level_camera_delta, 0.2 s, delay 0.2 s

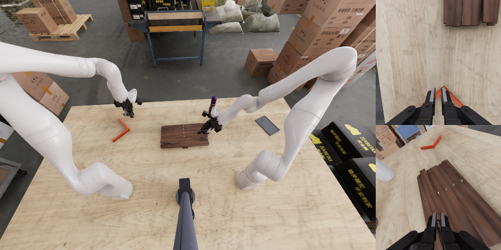R 78 717 441, -71 71 -7, 26 35 90, 6. L -350 664 534, 0 100 0, 8 0 -100, 11. Camera 814, 0 83 56, 100 0 0

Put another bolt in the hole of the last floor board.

R423513479532471517494
